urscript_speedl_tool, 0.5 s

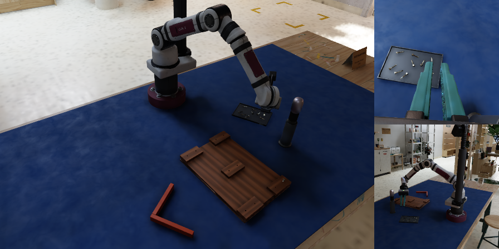R 316 637 865, 29 65 70, 92 1 -39, 12. Camera 741, 0 65 76, 100 -1 0

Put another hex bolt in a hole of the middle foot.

speedl(in_tool([-0.073, -0.011, 0.108, 0.12, -0.03, -0.10]), a=5)
rq_move(217)
